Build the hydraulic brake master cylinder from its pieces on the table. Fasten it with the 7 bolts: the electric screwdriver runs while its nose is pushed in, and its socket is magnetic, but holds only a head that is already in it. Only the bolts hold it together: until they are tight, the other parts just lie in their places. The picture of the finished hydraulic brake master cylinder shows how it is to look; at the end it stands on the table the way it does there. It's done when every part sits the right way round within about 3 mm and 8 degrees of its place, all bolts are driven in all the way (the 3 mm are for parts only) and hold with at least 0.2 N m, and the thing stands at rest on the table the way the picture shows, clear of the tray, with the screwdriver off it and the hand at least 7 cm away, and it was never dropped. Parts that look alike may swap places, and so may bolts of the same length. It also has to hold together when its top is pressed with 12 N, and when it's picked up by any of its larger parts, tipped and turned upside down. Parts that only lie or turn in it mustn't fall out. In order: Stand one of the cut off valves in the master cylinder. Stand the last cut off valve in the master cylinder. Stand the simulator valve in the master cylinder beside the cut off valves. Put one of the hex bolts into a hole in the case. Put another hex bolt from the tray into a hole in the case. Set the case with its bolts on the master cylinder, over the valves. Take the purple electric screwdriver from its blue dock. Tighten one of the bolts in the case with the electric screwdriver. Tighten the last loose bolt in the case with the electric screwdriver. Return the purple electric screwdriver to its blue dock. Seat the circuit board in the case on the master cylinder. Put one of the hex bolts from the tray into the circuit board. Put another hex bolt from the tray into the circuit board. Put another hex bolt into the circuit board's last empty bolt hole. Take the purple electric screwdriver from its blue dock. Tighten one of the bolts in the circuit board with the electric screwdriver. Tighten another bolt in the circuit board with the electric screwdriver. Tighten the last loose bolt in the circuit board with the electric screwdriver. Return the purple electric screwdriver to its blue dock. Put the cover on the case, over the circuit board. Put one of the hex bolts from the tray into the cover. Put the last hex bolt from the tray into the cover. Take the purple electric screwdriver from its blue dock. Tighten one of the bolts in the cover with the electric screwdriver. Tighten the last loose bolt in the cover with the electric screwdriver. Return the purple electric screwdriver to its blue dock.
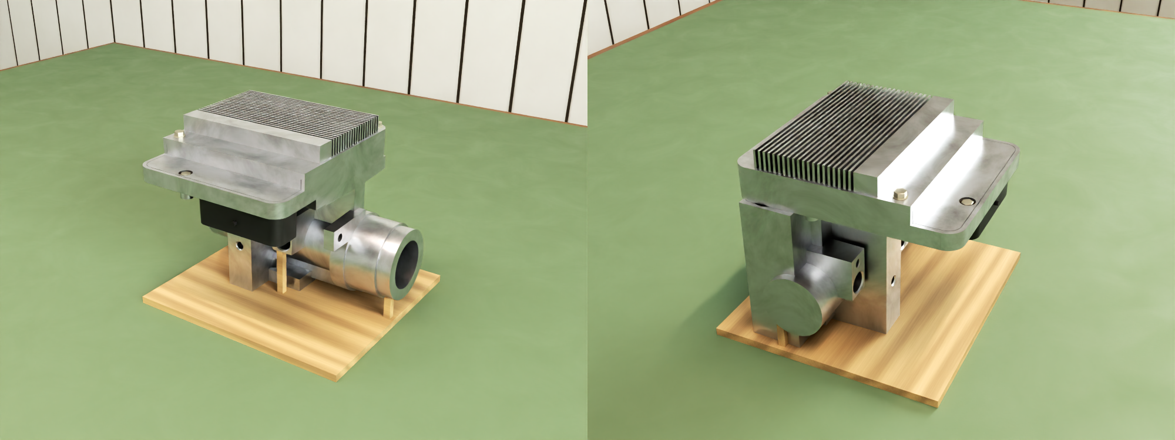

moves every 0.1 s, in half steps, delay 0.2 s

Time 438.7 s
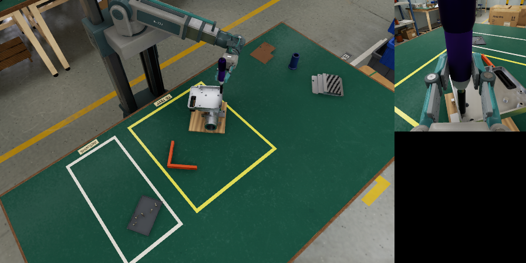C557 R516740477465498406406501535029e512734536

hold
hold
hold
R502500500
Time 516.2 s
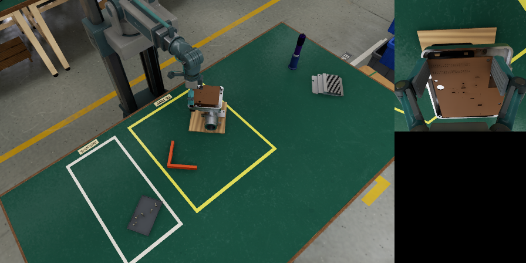C557 R481759469493600501512499599081e469704487

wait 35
R500502500
R502508498502500502500
R502514498502502502500
R504518497
R502518498
hold
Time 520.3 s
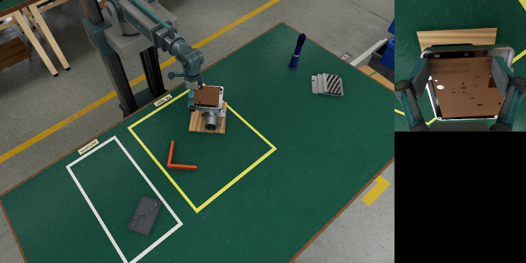C557 R482760468493600502512499599081e469704486

R500508500
hold
hold
hold
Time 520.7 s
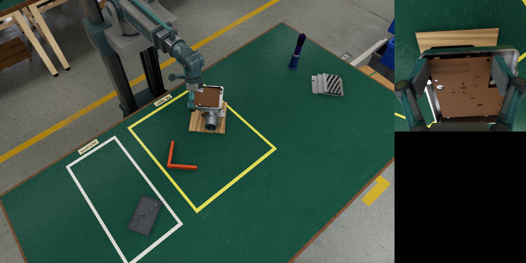C557 R482763468492600502512498599081e470706486

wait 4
R500502500
hold
hold
hold
R500502502
R500504502
hold
R500500500
hold
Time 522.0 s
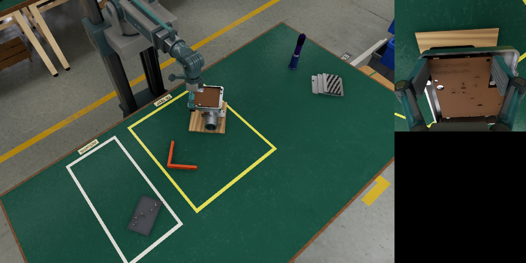C557 R482763468493600502513499599081e470707486

hold
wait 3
R500500500500500500514
R500500500500500500504
hold
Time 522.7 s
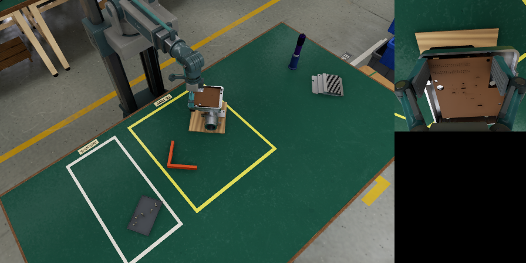C557 R482763468492600502513499599081e470707486

hold
hold
hold
hold
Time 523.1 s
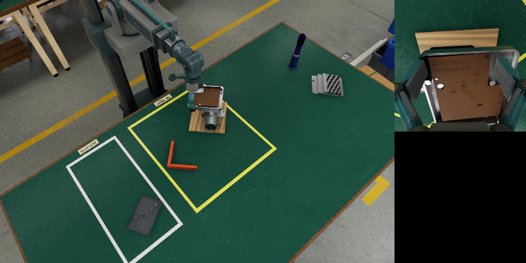C557 R482763468492600502513499599085e470707486

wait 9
R500498500
R500488502
R509478504500500500479
R534474516500500498500
R564476524499500496460
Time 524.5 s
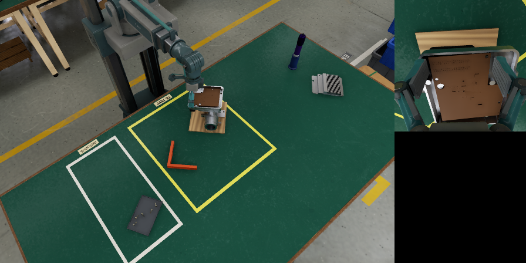C557 R482762468492600502513499599085e470706486

R592480533499500494460
R607482538498500492460
R603488537496498493500
R586496532
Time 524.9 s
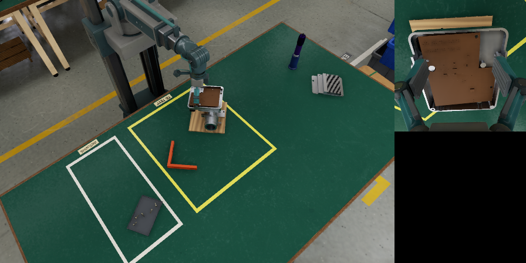C557 R490758471494600502513499599085e476703488

R555510522497498494460
R529518515499500496460
R510516508500500498462
hold
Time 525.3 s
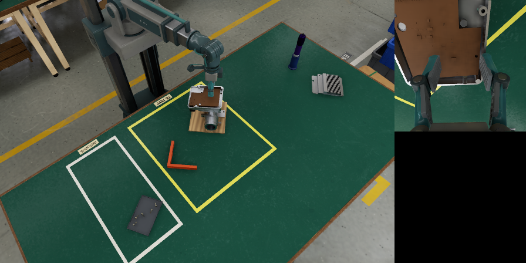C557 R503757476497600500512500599054e487702493

hold
hold
hold
hold
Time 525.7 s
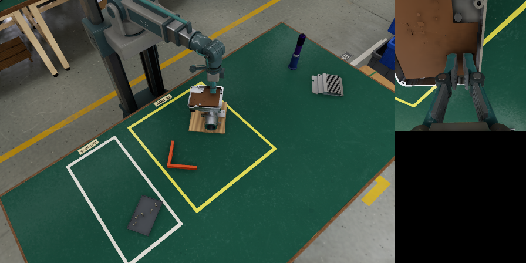C557 R506759478498600500512501599008e488704494

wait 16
R500502500
R500504500
R500506500
R500506500
R500506500
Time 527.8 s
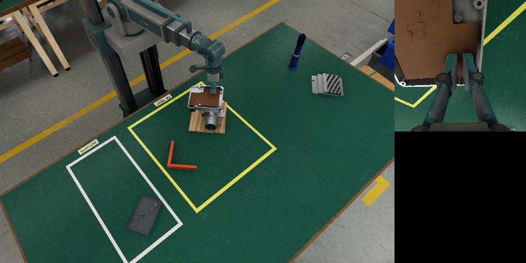C557 R506760478498600500512500599007e488704494

R498506502
hold
R498504502
R500504500
